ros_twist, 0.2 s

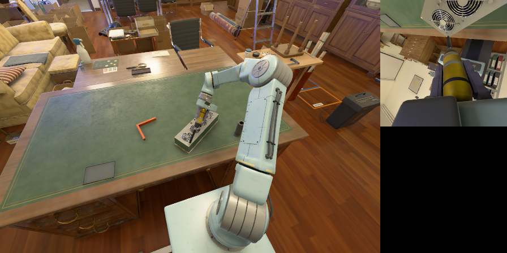R 525 -42 954, -48 53 -69, -22 -84 -49, 33. Base. Camera 14 161 1524, 62 -20 -76, -30 -95 0

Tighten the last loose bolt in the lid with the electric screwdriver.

twist: {linear: {x: -0.002, y: 0.004, z: -0.006}, angular: {x: 0.00, y: 0.00, z: 0.00}}
gripper: {position: 0.000}
cmd_vel: {linear: {x: 0.000, y: 0.000}, angular: {z: 0.00}}
